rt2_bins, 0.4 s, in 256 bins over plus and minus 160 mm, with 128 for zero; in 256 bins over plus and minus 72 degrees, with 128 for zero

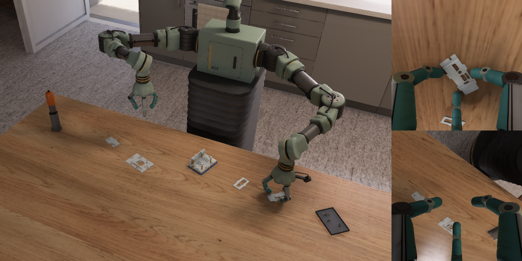R 401 -262 140, 0 0 -100, -3 100 0, 62, tips 0 -39 141, 34 19 141, -34 20 141. L 518 406 8, -1 0 -100, 82 57 -1, 56, tips 0 36 138, 31 -18 138, -31 -18 138. Base. Camera 1665 475 1158, -74 -28 -61, -39 92 4

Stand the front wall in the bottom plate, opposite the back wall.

0 128 128 128 128 128 128 144 128 128 128 128 128 128 128 128 128 128 128 123 128 128 128 183 128 123 127 122 131 127 134 132 127 128 128 128
